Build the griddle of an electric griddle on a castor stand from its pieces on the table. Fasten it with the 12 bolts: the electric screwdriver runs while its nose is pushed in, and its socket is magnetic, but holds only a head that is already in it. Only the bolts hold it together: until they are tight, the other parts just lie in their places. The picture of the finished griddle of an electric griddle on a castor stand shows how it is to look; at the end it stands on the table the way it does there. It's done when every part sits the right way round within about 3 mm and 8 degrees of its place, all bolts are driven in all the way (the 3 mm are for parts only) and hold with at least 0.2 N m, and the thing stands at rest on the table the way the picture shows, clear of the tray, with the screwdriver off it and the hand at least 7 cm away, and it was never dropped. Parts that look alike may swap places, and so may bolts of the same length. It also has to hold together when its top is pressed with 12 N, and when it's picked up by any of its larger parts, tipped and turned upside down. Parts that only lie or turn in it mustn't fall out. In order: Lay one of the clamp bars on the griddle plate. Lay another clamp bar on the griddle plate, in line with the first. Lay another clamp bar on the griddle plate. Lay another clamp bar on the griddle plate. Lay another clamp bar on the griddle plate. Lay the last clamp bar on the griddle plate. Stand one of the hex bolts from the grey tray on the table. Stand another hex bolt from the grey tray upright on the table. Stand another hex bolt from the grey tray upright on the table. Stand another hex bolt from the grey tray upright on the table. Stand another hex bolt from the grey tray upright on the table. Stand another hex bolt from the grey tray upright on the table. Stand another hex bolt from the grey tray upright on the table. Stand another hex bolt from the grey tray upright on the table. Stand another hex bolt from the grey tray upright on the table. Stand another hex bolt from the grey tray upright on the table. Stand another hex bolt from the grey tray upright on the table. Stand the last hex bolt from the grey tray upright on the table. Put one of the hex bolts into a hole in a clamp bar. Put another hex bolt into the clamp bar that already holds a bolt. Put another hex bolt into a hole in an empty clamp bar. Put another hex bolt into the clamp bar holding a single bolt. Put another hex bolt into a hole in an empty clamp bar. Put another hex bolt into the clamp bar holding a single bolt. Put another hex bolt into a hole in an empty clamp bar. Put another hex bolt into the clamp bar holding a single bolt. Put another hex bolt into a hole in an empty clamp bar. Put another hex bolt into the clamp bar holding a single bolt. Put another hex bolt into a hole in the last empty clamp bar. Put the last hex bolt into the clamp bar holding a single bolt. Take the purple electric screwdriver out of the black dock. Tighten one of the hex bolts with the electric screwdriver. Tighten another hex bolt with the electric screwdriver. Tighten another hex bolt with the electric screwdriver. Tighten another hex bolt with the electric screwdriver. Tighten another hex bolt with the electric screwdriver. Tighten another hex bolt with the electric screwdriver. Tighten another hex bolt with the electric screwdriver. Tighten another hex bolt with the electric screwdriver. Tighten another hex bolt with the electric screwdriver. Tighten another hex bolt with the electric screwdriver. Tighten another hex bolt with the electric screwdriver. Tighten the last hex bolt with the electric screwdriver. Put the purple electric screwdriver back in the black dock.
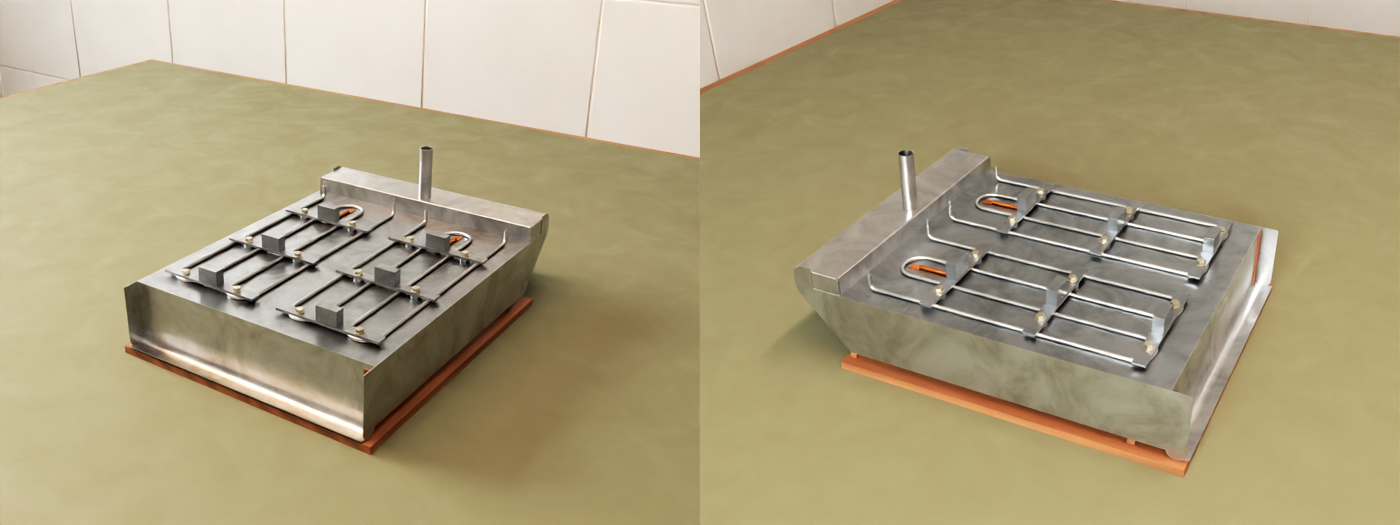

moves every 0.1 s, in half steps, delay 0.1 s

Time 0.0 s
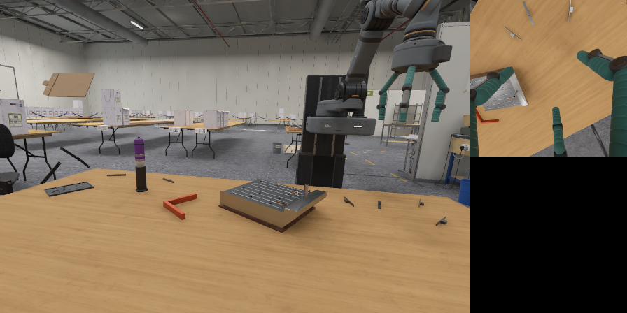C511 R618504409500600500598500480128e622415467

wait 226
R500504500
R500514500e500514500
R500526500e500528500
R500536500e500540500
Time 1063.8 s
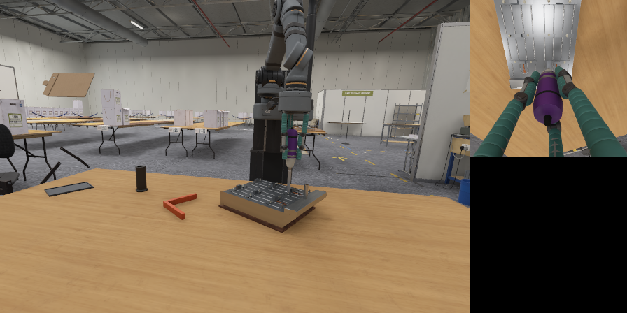C511 R547534433500600499498501600036e543412468

hold
hold
hold
hold
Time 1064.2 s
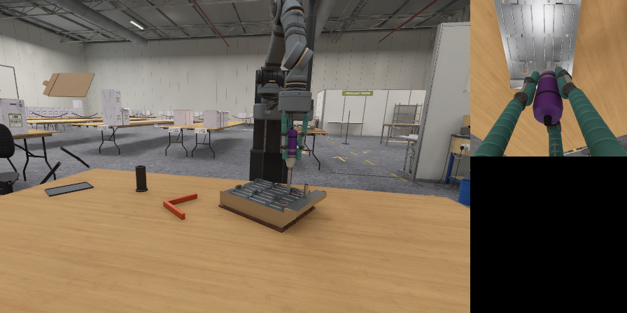C511 R547534433500600499498501600036e543412468

hold
hold
hold
hold
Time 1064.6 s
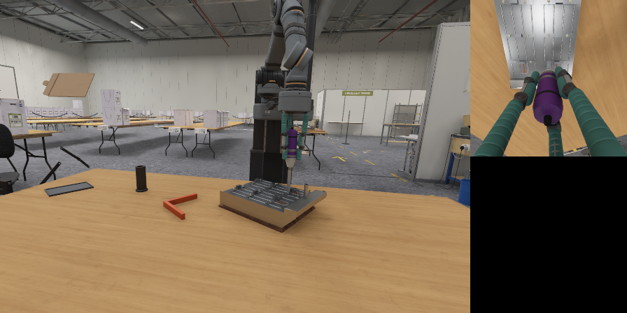C511 R547534433500600499498501600036e543412468

R500504500
hold
R500506500
hold
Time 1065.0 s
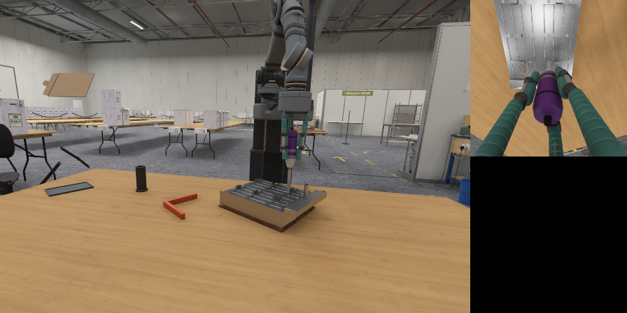C511 R547534433500600499498501600036e543412468

hold
R500504500
R500506500
hold
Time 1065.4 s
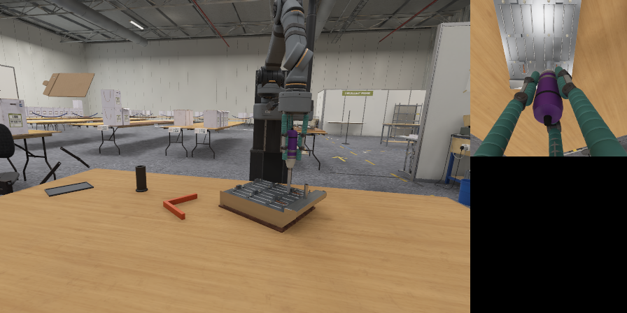C511 R547534433500600499498501600036e543413468

hold
hold
R500506500
hold
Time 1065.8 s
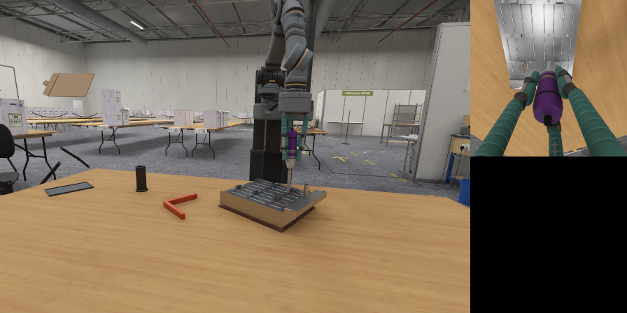C511 R547535433500600499498501600036e543413467

hold
R500506500
hold
hold
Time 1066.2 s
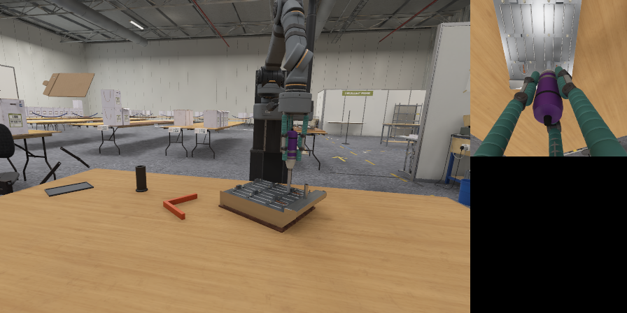C511 R547535433500600499498501600036e543413467

R500506500
hold
hold
R500506500
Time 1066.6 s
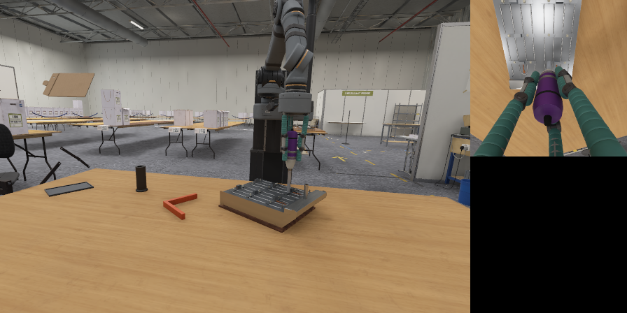C511 R547535433500600499498501600036e543413467

hold
hold
R500506500
hold
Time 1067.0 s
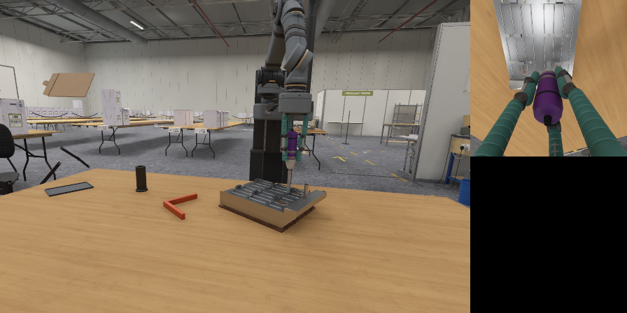C511 R547535433500600499498501600036e543413467

hold
R500506500
hold
R500508500
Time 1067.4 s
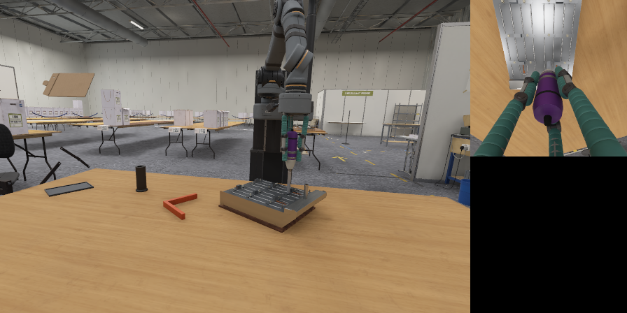C511 R547535433500600499498501600036e543413467

hold
hold
hold
hold
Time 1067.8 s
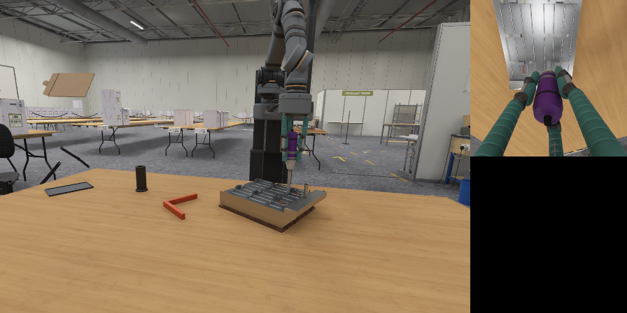C511 R547535433500600499498501600036e543413467

hold
hold
hold
R498508499
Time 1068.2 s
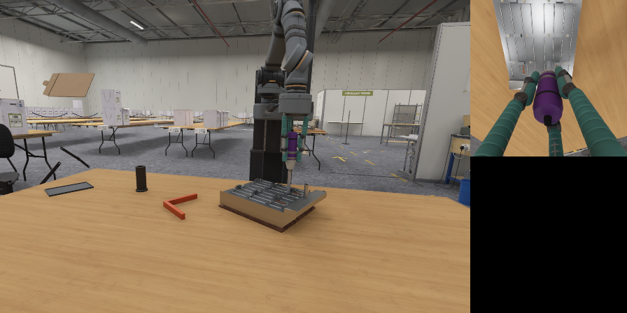C511 R547535433500600499498501600036e544413467

hold
hold
R499506502
hold
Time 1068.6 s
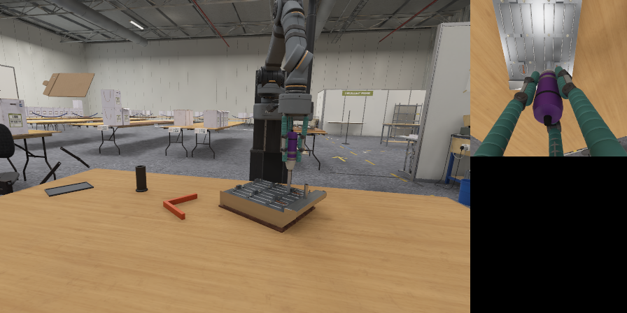C511 R547536433500600499498501600036e543413467

hold
R500508500
hold
hold
hold
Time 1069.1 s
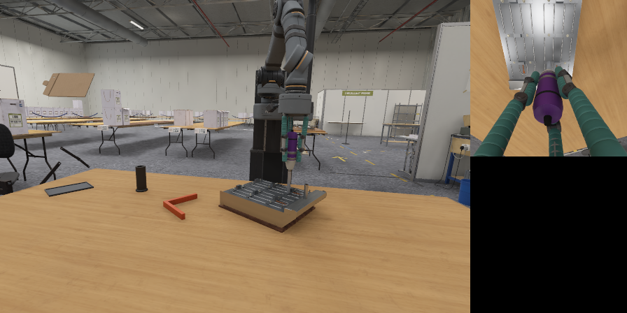C511 R547536433500600499498501600036e543413467

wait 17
R498506499
R498500499
R500492500
R503484502
R510474507
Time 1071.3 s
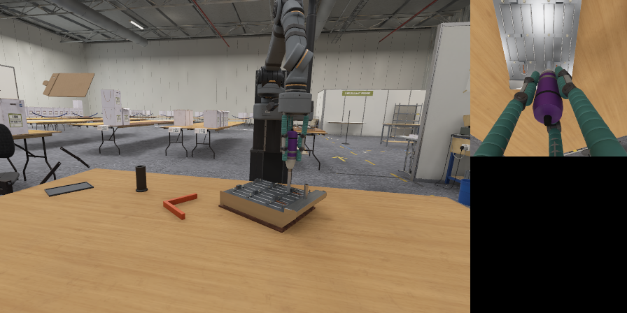C511 R547534433500600499498501600036e543412468

R521468516
R533470522
R542474527
R541478526503500500500
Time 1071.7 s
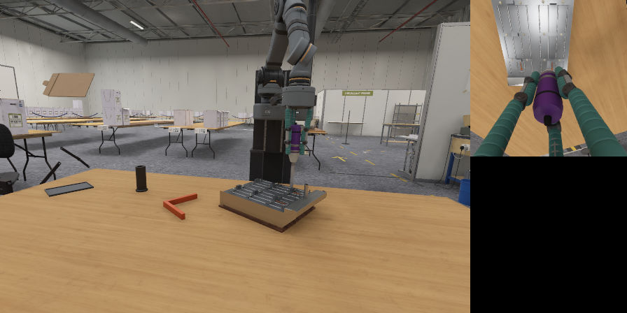C511 R552528437500600499498501600036e547407473

R528488519
R516498512
R506504505
R500504500
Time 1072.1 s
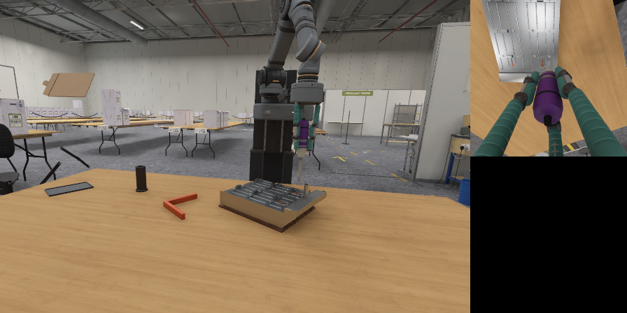C511 R558527440500600500498500600036e550406475

R500502500
hold
hold
hold
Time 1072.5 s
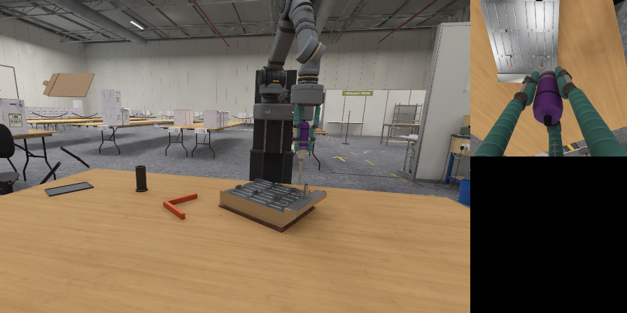C511 R558528440500600500498500600036e550406474

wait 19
R498502503
R494510508499500502500
R492514511498500503500
R493512510499500504500
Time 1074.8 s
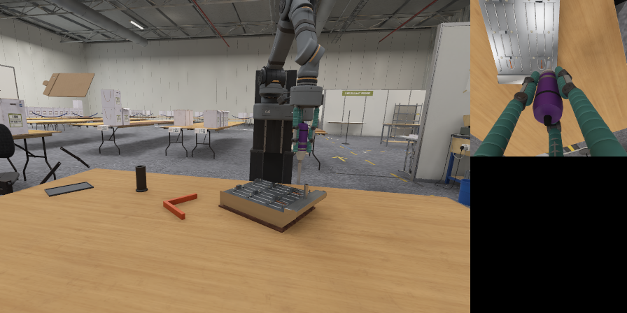C511 R557530442499600499498501600036e550407474

R495508506
R498506503
hold
hold
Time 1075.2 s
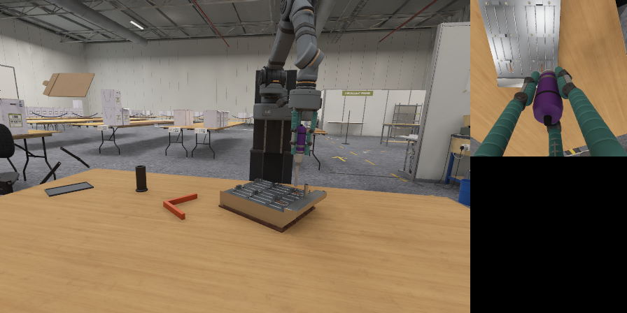C511 R556532443497600500498500600036e551408473

R500498500
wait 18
R500500500
R500504500
R500506500
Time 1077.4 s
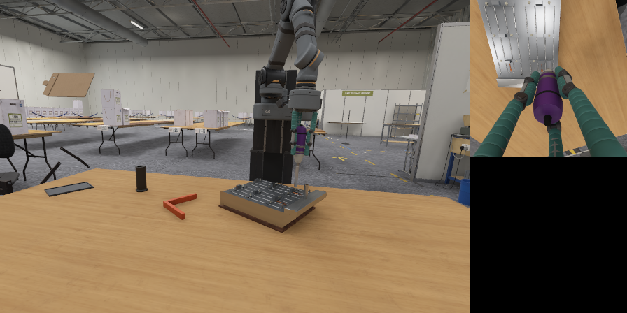C511 R556532443497600500498500600036e551408472

R500506500
R500506500
R500506500
R500506500
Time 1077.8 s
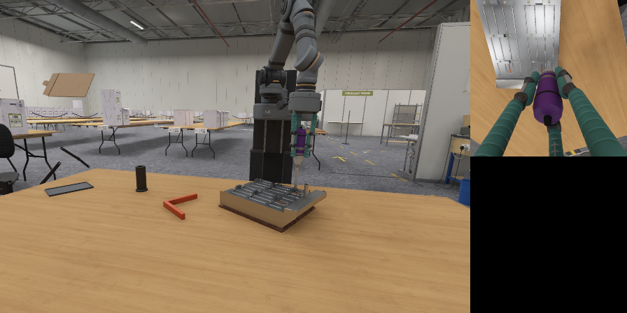C511 R556534443498600500498500600036e551409471

R500506500
hold
R500504500
R500506500
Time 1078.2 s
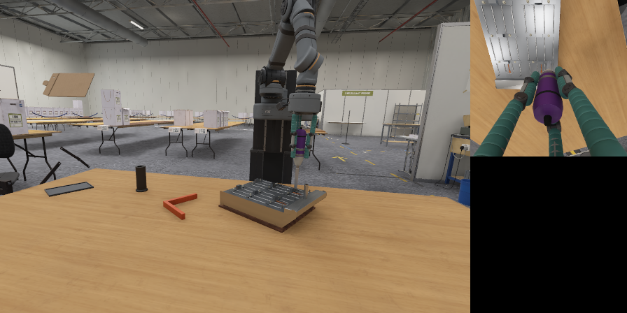C511 R556534443497600500498500600036e551409471

hold
hold
hold
R498506499
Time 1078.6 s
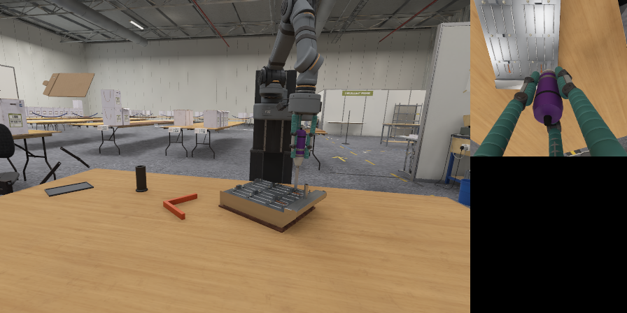C511 R556534443497600500498500600036e551409471

hold
hold
hold
R500506500
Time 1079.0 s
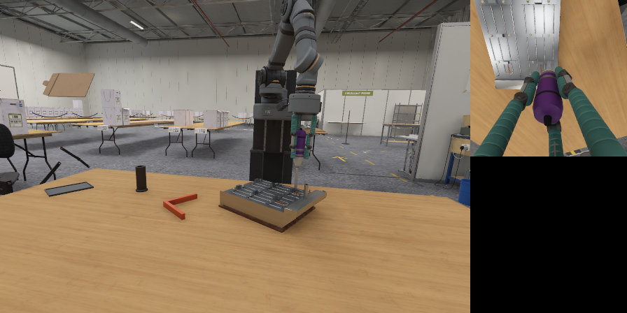C511 R556535443498600500498500600036e551410471

hold
hold
hold
hold
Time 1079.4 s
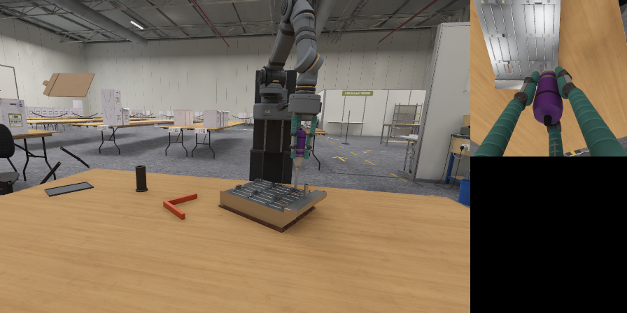C511 R556535443497600500498500600036e551410471

R498506499
hold
hold
R500506500
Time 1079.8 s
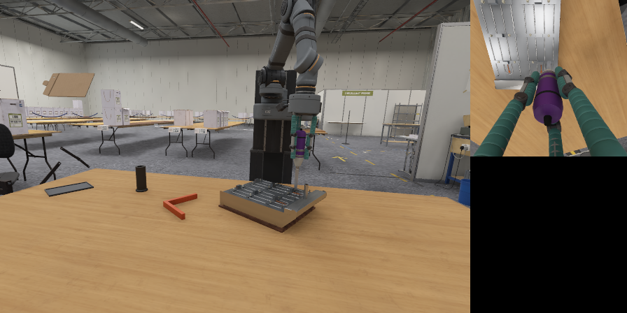C511 R556535443498600500498500600036e551410471

hold
hold
hold
R498506499
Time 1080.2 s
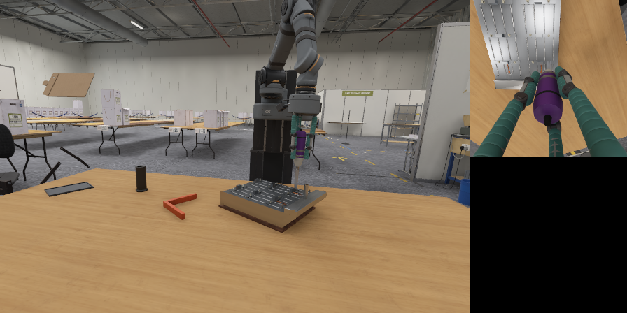C511 R556535443497600500498500600036e551410471

hold
R500506500
R500506500
hold
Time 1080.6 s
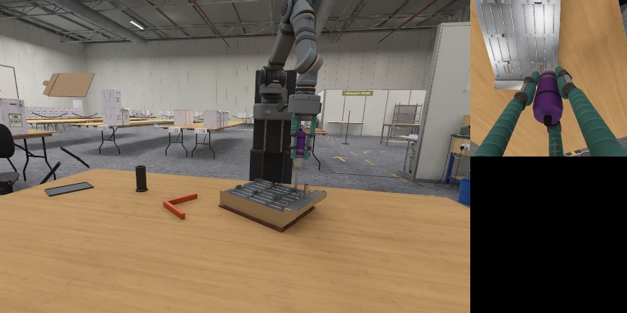C511 R556535443497600500498500600036e552410470

R498506499
hold
R500506500
hold
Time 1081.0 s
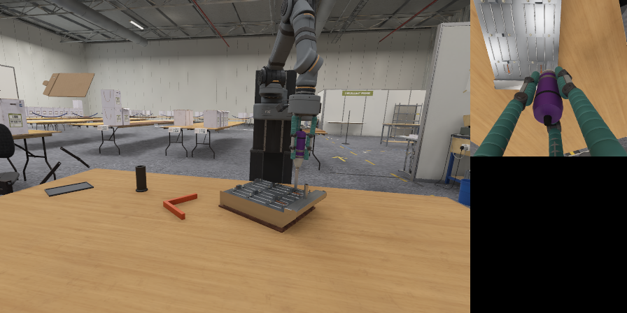C511 R556535443498600500498500600036e551410470

hold
hold
R498508499
hold
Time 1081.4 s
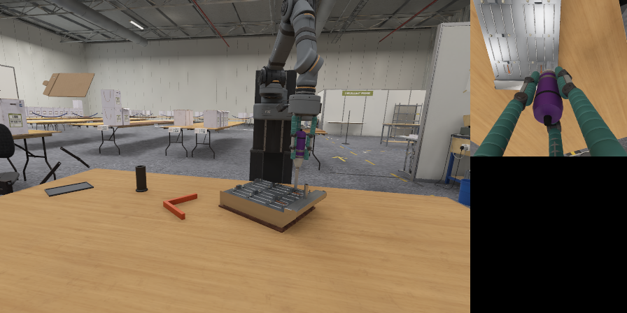C511 R556536443498600500498500600036e551410470

R500506500
hold
hold
hold
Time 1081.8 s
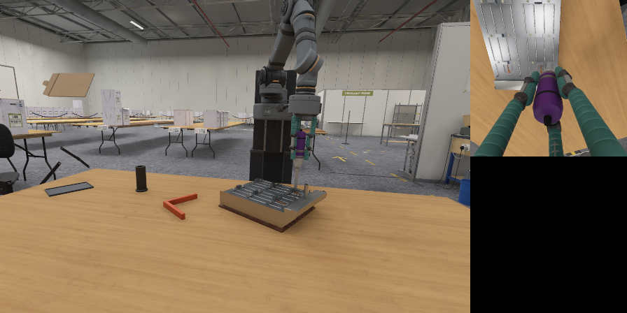C511 R556536443497600500498500600036e552410470

hold
Re494506501
hold
hold
hold
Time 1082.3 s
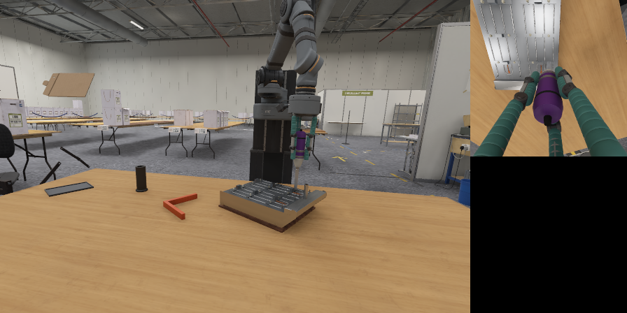C511 R556536443498600500498500600036e551411471

hold
hold
hold
hold
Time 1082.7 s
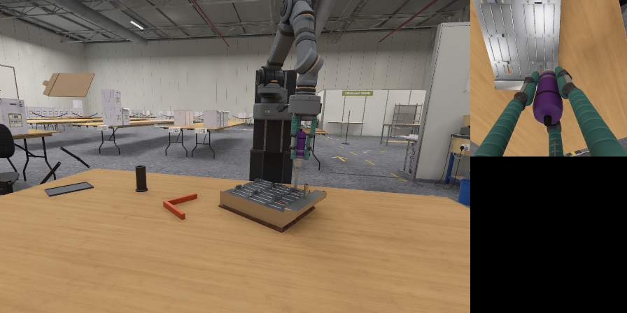C511 R556536443498600500498500600036e551411471

hold
hold
hold
hold
hold
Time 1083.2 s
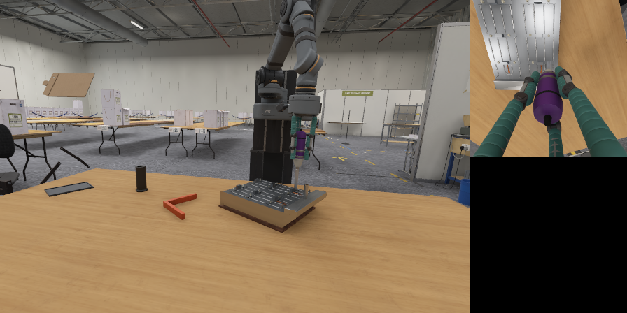C511 R556536443498600500498500600036e551411471

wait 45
R500504500
R500498500
R497490500
R494480505
